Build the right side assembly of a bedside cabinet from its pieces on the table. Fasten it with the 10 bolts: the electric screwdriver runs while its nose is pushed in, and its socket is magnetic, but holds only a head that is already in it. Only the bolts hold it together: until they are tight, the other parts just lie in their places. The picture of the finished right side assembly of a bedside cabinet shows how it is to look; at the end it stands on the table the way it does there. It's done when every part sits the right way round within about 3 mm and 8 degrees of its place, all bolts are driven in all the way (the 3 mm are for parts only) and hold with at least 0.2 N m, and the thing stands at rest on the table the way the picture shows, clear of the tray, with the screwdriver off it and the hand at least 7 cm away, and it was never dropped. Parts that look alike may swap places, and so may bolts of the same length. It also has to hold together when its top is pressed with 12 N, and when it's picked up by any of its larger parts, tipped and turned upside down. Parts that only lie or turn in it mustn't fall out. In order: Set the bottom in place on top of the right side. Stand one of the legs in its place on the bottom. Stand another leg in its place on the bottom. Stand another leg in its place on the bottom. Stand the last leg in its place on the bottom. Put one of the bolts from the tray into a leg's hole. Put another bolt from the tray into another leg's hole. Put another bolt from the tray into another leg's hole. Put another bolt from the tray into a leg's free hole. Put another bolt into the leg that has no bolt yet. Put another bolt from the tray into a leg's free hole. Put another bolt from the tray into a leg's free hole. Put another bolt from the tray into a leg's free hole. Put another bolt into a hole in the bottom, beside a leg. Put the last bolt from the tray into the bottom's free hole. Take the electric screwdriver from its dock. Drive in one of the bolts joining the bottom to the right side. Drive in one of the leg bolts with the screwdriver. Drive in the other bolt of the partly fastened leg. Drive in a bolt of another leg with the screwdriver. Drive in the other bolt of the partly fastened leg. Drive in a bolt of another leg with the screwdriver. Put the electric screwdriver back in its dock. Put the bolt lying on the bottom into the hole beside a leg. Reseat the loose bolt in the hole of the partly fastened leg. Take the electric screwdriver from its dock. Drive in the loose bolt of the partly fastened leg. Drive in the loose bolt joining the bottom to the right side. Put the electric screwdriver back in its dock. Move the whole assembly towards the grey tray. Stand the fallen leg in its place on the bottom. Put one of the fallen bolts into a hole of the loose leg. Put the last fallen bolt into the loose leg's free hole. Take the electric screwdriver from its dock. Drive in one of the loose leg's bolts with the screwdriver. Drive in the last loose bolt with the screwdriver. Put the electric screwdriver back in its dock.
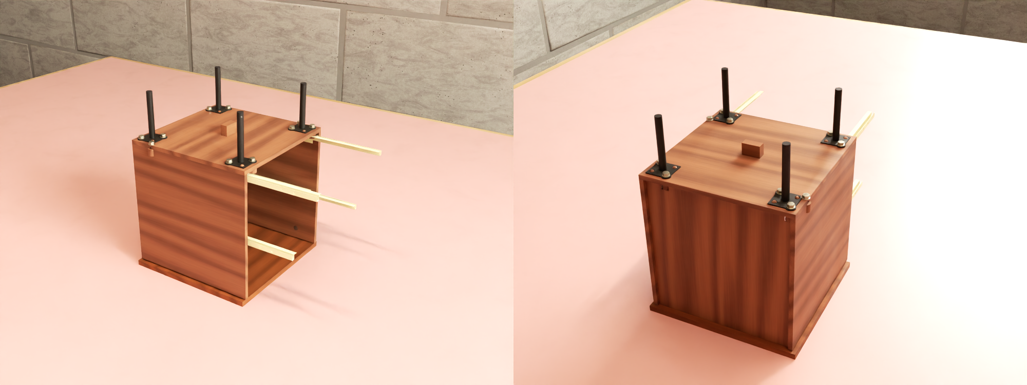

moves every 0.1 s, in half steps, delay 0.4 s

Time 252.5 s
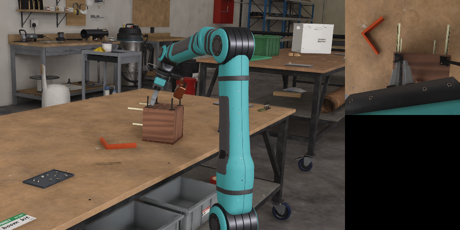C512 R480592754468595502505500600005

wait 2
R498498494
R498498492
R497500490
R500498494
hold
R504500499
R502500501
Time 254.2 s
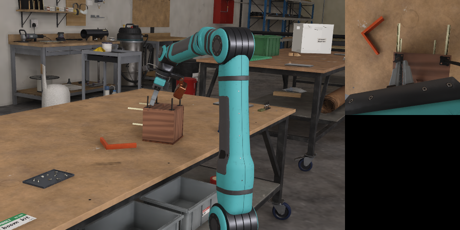C512 R480592754468595502505500600005

R496498495
hold
R498498492
R500498492
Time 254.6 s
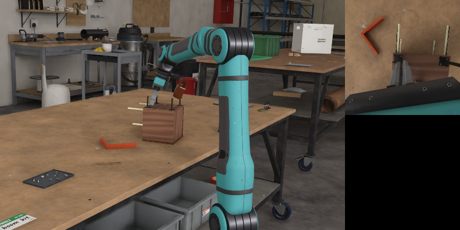C512 R480592754468595502505500600005

R502498491
hold
R504500499
hold
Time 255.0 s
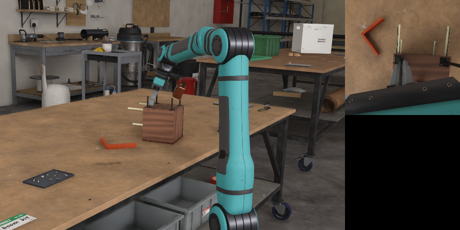C512 R479592754468595502505500600005

hold
hold
R501498498
hold
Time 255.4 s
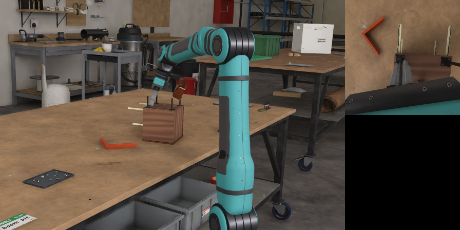C512 R479592753468595502505500600005

hold
hold
R501498498
R499502498
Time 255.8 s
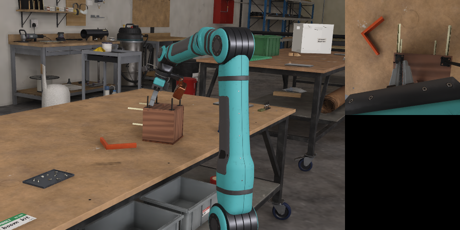C512 R480593754468595502505500600005

R501504498
R501504498
R501504498
R501504498
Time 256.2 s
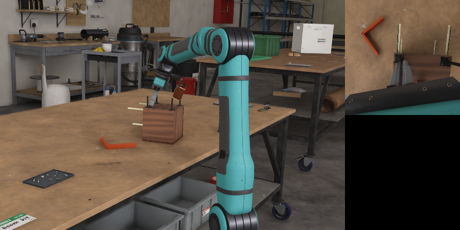C512 R480593754468595502505500600005

R501504498
R501498498
hold
hold
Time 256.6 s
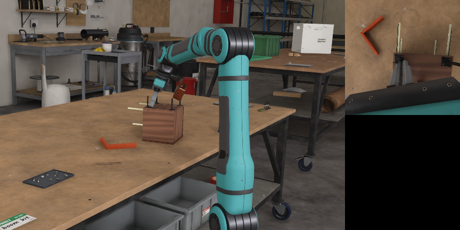C512 R480594754468595502505500600005

hold
hold
hold
hold
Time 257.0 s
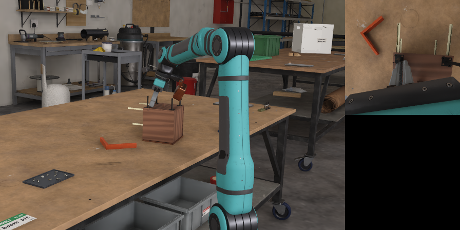C512 R480594754468595502505500600005

hold
R498498499
hold
R499500496
hold
R503498497
hold
R502498499
hold
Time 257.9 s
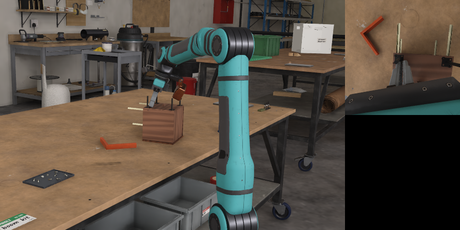C512 R479594754468595502505500600005

hold
R499500498
R501500498
hold
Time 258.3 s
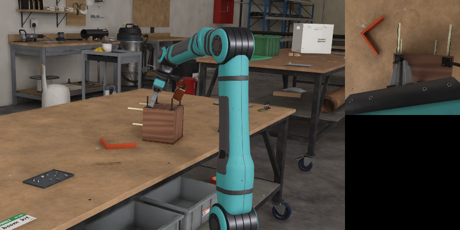C512 R480594754468595502505500600005

R502498499
hold
R502496499
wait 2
R503496497500500500514
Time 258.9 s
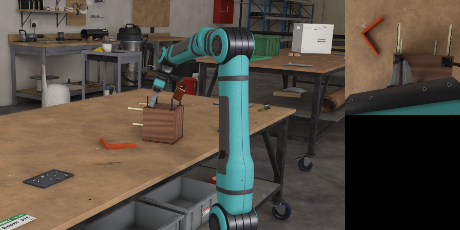C512 R480594754468595502505500600005

R503496497500500500506
hold
hold
hold
hold
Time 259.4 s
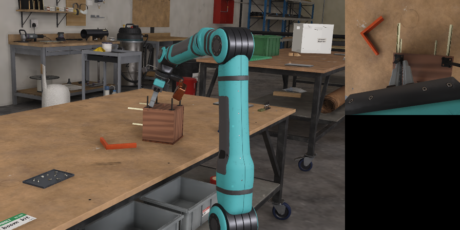C512 R480594754468595501505500600015

R501488498
R508474498
R510462499
R512460499
R506468498
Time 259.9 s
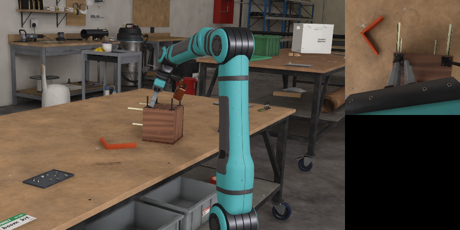C512 R480594754468595501505500600011

R504480499
hold
R501496498
hold
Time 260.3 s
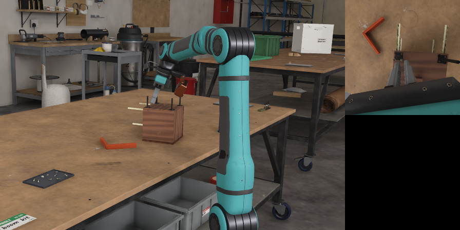C512 R481589754468595501505500600011

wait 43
R499494498502500499504
R499472498504496499500
R498444494508488498497
R487418475514478496500
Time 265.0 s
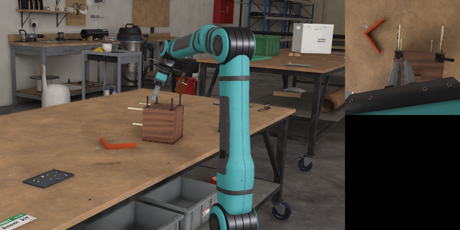C512 R482587754468595501505500600011

R472412450519470493500
R453434419519468493500
R444466401519470493500
R435490389517472493500
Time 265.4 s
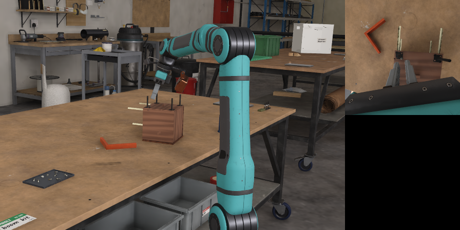C512 R481584754469595502502498600012

R430498386517472493500
R425498384515470494500
R423498384515470494500
R425498384514470492500
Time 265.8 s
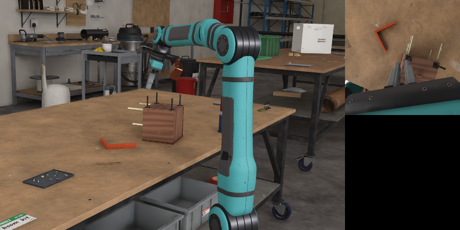C512 R475572743472596507484488598012

R427498383514472492500
R429498383514472492500
R431496382512472492500
R429496385512472492500
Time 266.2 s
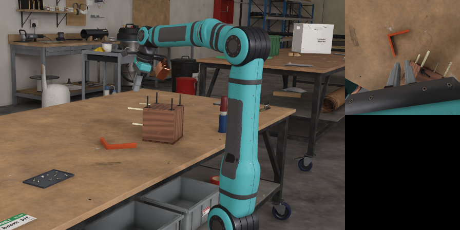C512 R462572724475596512467480592012

R426496387512472491500
R424496388512472491500
R428496387512470491500
R429498385512470491500
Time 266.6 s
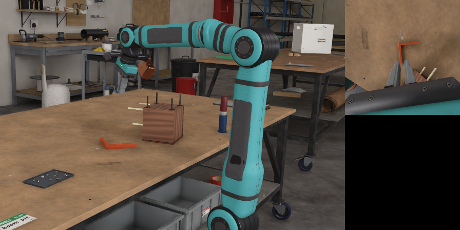C512 R449572704478596517451474583012

R430500380512470491500
R426502379511472489500
R424504380511472489500
R424504382511472489500
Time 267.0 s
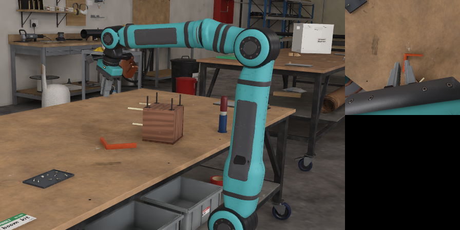C512 R436571685481596521436471571012

R429504383511470489500
R432510386511470487500
R433518392512468484500
R438538401514466484500
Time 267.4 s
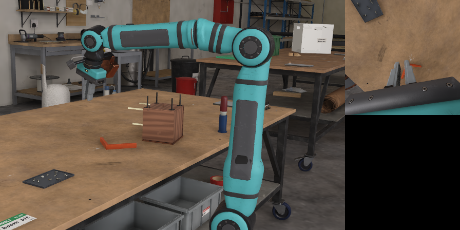C512 R423572664483595525423471557012

R444558408514462482500
R453584418513462480500
R458602429513462480500
R467616447511464480500
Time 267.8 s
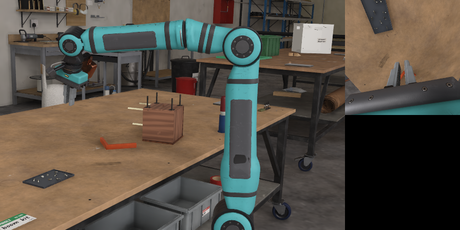C512 R410574645486594530412475540012

R475620461512466482500
R487624481510468483500
R494624491510472483500
R498606501507478486500
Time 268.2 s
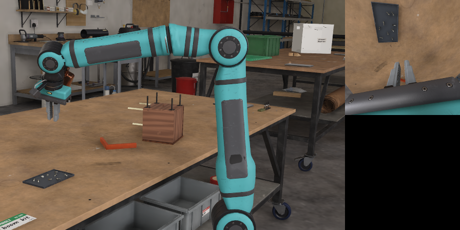C512 R401587630490593536403483517012

R502582501506484490500
R504546501503490495500
R504520501
hold
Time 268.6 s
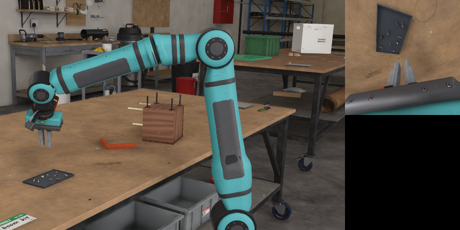C512 R397608625493591540400494496012

hold
hold
hold
hold
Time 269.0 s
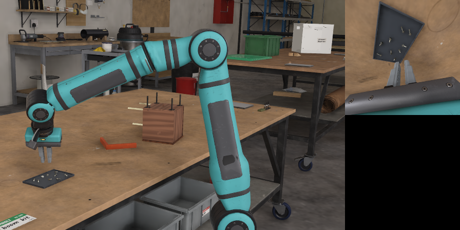C512 R397620625495590542401499489012

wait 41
R502500499504500501500
R502506499515500502500
R502516499530500504500
R502522499545502504500
R502526499555502506500
R503526497558502507500
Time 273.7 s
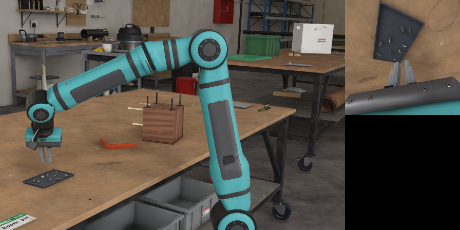C512 R397620625494590543401499489012

R503522497552500507500
R504516499541500505500
R504514501526500503500
R504514501513500501500
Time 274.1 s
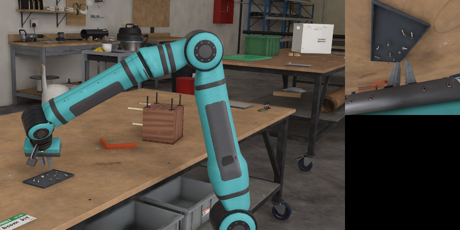C512 R397624625493575565401500489012

R505514503
R502514501
R502510501
R502506499
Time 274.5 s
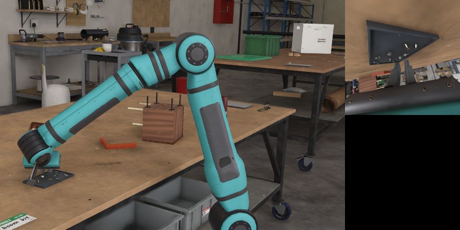C512 R397628624491558581401499489012

R502502499
hold
hold
R502498501
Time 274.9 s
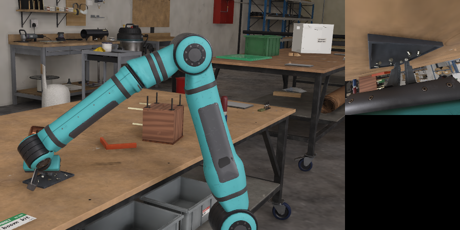C512 R397630624491558581401500489012

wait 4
R502496501
hold
R501498502
hold
hold
R502498501
hold
hold
hold
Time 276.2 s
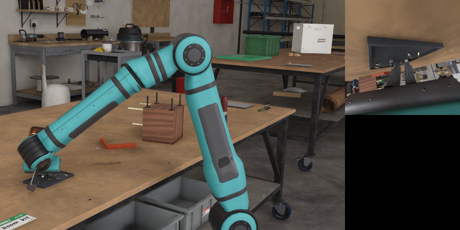C512 R397631624491558581401500489012

R502498501500500500488
hold
hold
hold
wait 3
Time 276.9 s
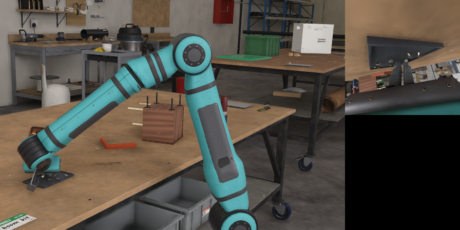C512 R397631625491558581401500489006

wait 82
R502482501492500500500
R503458503482500496500
R519438524475496490500
R538430550471492483500
R561442579473486478500
R572454597479484477500
R579466601483482476500
R583468600485482475500
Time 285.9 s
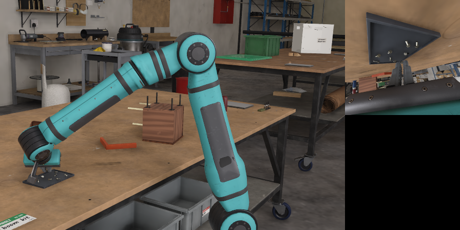C512 R398626625492564576401502489006

R585468599484480473500
R584468602485480475500
R580468605485480475500
R579468607485480477500
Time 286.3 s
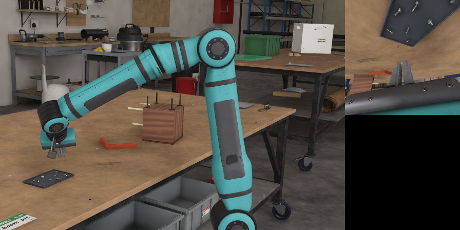C512 R409617640495575566403513479006

R580468605484478478500
R580466603484478478500
R579464601484478478500
R577464601484478478500
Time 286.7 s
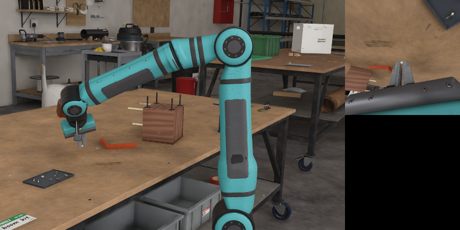C512 R423612658500581558409524466006

R575466602484476478500
R576466604482476480500
R574466604482476480500
R576468604482478480500
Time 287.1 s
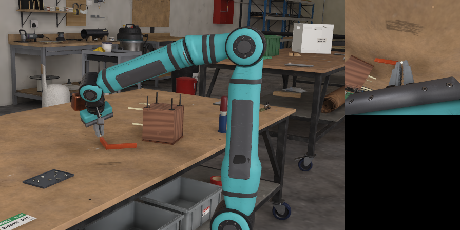C512 R437607676504587550419532451006

R576468604482476480500
R574468604483476482500
R575468602481476482500
R577466599481476482500
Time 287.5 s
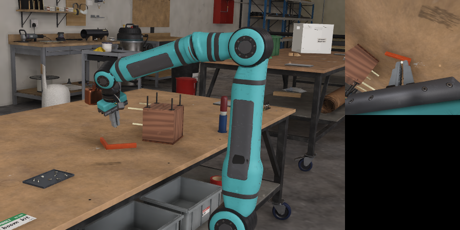C512 R450601693509591541431535437006

R578468597479476483500
R577470599479476485500
R575472602479474485500
R576470604479474485500
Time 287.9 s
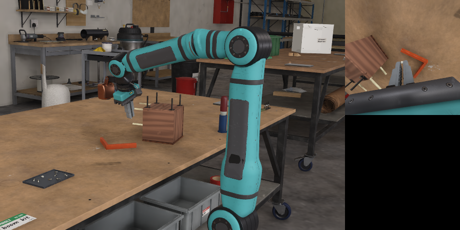C512 R463596711513594532445533424006

R577468601479474485500
R579464601479476485500
R579464601478476487500
R578464605478476487500
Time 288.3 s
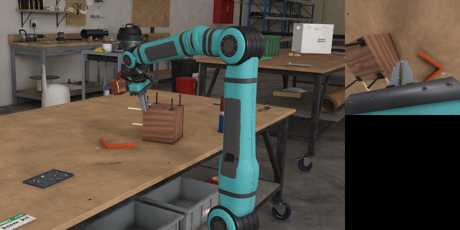C512 R476591729518596522460527413006

R577468608476474488500
R578472605478474489500
R570494591481478491500
R560522567486484493500
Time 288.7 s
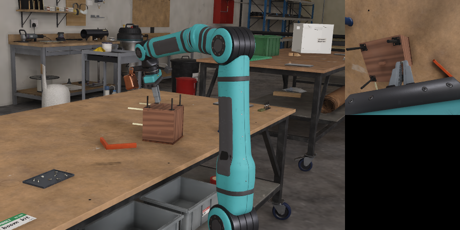C512 R490586746523597512476518405006

R542546540490492494500
R526552518
R514538505499498498500
hold
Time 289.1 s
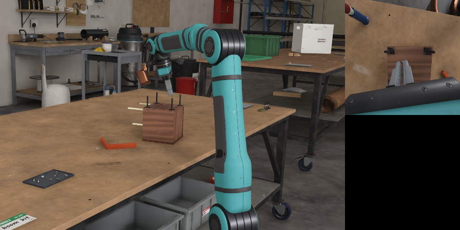C512 R503582764527596502492505400006

hold
R499498498
hold
hold
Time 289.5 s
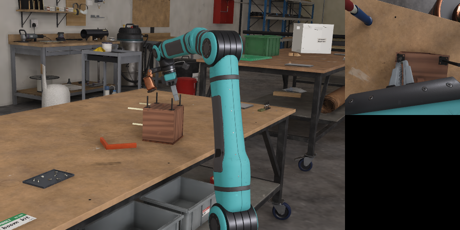C512 R509590770529596499495500400006

hold
hold
hold
hold
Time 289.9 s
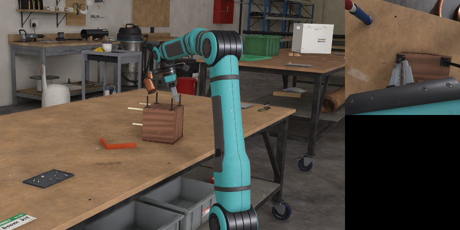C512 R509591770530596499496501400006

hold
hold
hold
hold
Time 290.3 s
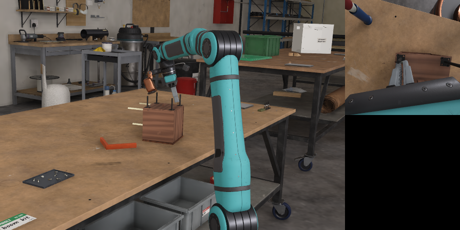C512 R509591770530596499496501400006

R501498496
R501502496
R498504494
R498506494501502502500
R498504492
R500504494
R500504494
R499506498
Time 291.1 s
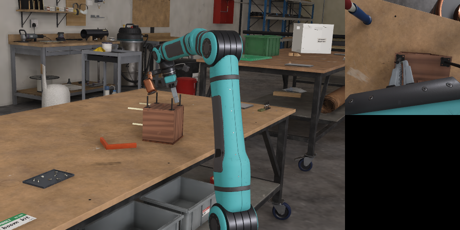C512 R509592770529596500496501400006

R499506498
R501506498
R501504498
R501504498
